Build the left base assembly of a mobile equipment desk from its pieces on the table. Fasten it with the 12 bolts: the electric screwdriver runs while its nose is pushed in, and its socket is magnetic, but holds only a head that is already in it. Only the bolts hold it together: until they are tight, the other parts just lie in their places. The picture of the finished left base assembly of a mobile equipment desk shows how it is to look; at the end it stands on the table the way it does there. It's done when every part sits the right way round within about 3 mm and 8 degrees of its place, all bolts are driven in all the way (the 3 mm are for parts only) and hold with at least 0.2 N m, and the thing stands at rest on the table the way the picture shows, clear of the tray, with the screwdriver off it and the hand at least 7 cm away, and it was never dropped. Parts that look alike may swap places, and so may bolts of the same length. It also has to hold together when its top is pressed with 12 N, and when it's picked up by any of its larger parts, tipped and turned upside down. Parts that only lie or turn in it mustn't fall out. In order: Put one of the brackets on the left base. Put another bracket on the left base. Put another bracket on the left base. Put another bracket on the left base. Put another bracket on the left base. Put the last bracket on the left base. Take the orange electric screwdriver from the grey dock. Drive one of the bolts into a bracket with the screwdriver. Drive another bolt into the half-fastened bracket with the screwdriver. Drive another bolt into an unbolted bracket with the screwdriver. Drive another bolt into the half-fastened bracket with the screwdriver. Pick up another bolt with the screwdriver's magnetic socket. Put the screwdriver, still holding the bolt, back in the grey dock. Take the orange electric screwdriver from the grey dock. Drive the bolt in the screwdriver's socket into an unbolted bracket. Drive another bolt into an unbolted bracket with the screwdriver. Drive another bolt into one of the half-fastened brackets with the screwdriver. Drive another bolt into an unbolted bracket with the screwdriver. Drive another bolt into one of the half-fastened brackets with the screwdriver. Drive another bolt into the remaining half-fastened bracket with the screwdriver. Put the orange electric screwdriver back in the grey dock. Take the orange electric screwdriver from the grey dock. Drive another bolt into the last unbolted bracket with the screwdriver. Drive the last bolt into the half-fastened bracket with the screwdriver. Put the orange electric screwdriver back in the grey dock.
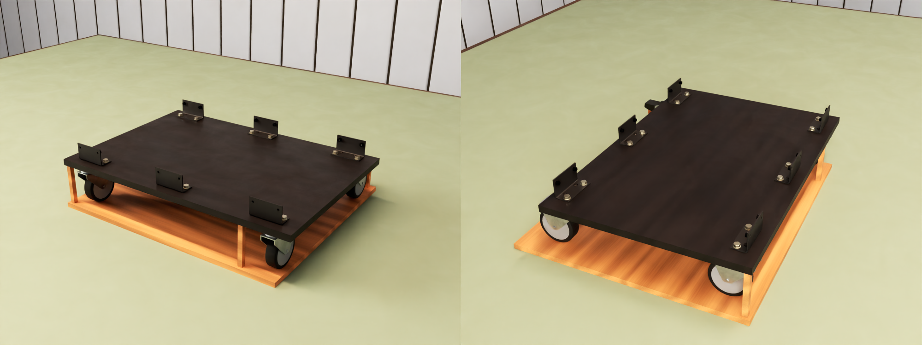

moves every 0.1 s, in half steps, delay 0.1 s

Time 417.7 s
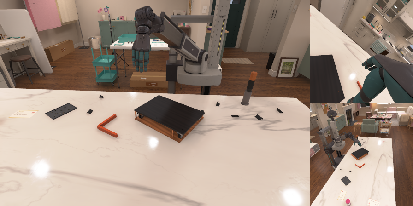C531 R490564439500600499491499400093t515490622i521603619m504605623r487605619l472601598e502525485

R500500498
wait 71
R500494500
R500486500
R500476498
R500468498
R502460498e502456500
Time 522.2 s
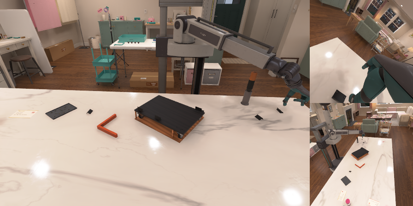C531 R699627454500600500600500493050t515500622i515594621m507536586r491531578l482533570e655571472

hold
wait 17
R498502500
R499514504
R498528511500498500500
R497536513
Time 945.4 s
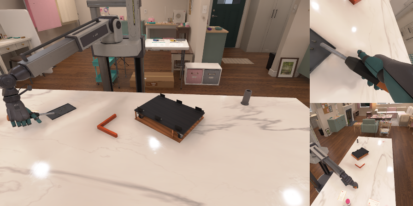C531 R332636423468593516568535436000t566596579i521541586m505532579r489531574l472538572e338574452

hold
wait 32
R505504505
R510510510
R513514513
R512514516
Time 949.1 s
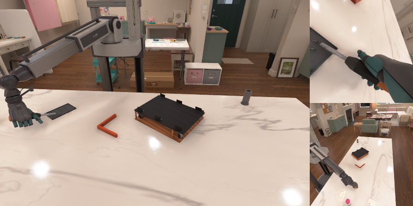C531 R333638425467593516568535436000t566596579i521541586m505532579r489531574l472538572e339575453

R509508514
R509504510
R509502510
R507500515
R511498522
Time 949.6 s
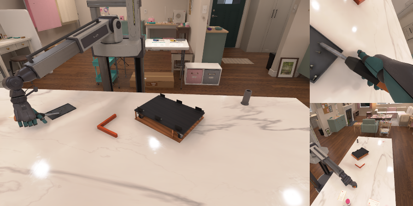C531 R335640428468593516568535436000t566596579i521541586m505532579r489531574l472538572e341577457

R515498529
R519496537
R520496541
R520498541
R519498539
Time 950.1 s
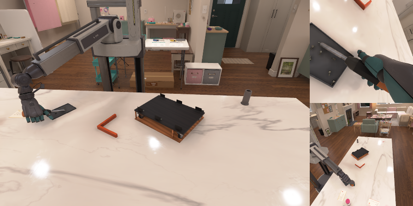C531 R340640438467593516568535436000t566596579i521541586m505532579r489531574l472538572e345576465

R519498537
R518498533
R513498522
R509498512
R506500507
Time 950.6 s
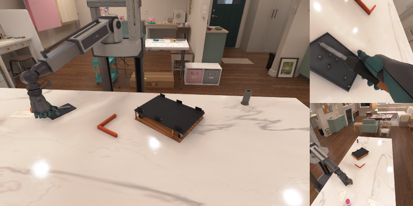C531 R344640446467593516568535436000t566596579i521541586m505532579r489531574l472538572e350576474

R507500505
R508498500
R508498498
R505498497
R503500497
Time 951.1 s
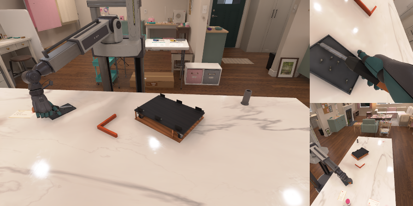C531 R346640447467593516568535436000t566596579i521541586m505532579r489531574l472538572e352576475

hold
R502498500
R502496498
R501494494502498500500
R511490483502486500500
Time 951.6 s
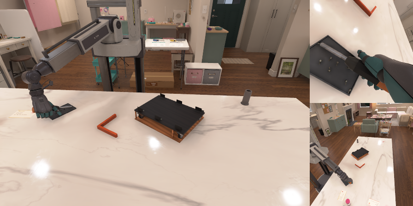C531 R346640446468593516568535436000t566596579i521541586m505532579r489531574l472538572e352576475

R526490471500472498500
R538494467500464498500
R542498470500462500500
R543498474500462500500
R547496479502462498500
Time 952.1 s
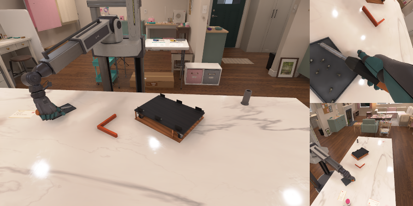C531 R355639439464593507584535458000t566596579i521541586m505532579r489531574l472538572e357575467

R547492481502464498500
R547492483500462500500
R548494487500462500500
R549496491500462498500
R552496492500462498500
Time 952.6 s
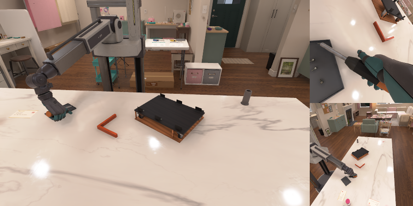C531 R368637434464593494593536491000t566596579i521541586m505532579r489531574l472538572e366574460

R550496493502464498500
R540496497502470500500
R527496500500478500500
R515496501500488498500
R504496499502496498500
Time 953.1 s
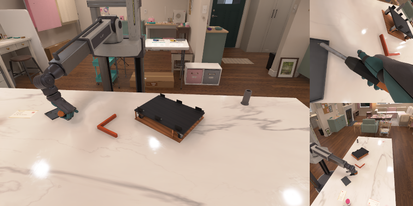C531 R379637433467593484592536517000t566596579i521541586m505532579r489531574l472538572e376574456

hold
hold
hold
hold
hold
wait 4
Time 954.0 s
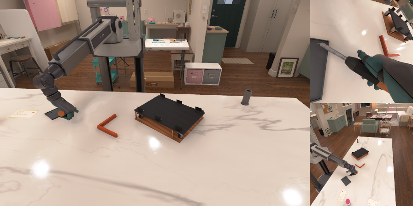C531 R379637433468593484592535517000t566596579i521541586m505532579r489531574l472538572e376573456

hold
hold
hold
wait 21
R497504507
R495512513
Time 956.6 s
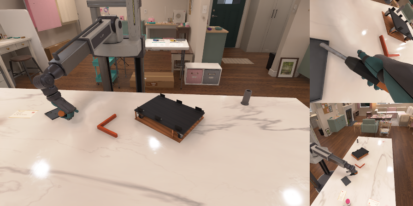C531 R379637433468593484592535517000t566596579i521541586m505532579r489531574l472538572e376573456

R494514518
R494512518
R495510515498500500500
R499504513
R502500510500498500500
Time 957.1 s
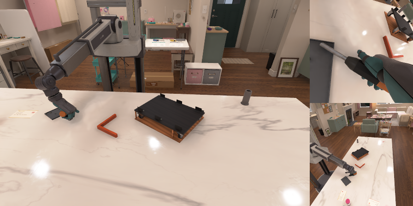C531 R378640437467593484592535518000t566596579i521540586m505532579r489531574l472538572e375576460

R504498507500494500500
R512498509500484500500
R522498515500474500500
R525498519500470500500
R521498520502474500500
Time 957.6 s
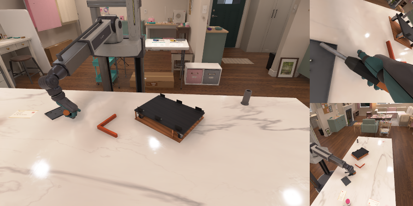C531 R381640440469593480589536528000t566596579i521540586m505532579r489531574l472538572e378576462

R506500517502484500500
R488500517
R475500518500498500500
R474500520
R477500517
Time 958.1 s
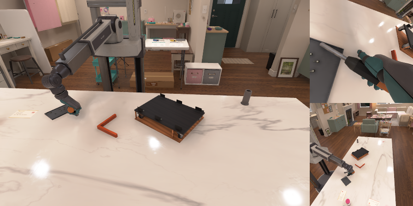C531 R380641446472593476584536540000t566596579i521540586m505532579r489531574l472538572e378576467

R482498512
R487498507
R491498504
R495498503
R495498503
